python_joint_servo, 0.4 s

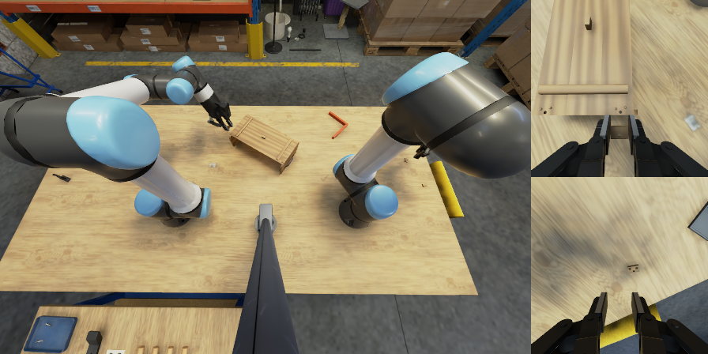R joints -63 -6 134 132 99 -119, 321 -718 117, -10 -14 -98, 82 -57 0, 30. L joints 0 2 119 103 65 53, 447 189 150, -26 -43 -87, -84 54 -2, 21. Camera -103 0 839, 38 0 -93, 1 -100 0
right.servo_j([-1.099, -0.107, 2.337, 2.312, 1.724, -2.075])
right.gripper.move(0.030)
left.servo_j([-0.008, 0.038, 2.069, 1.805, 1.140, 0.918])
left.gripper.move(0.021)

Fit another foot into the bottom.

right.servo_j([-1.103, -0.093, 2.339, 2.346, 1.746, -2.080])
left.gripper.move(0.000)
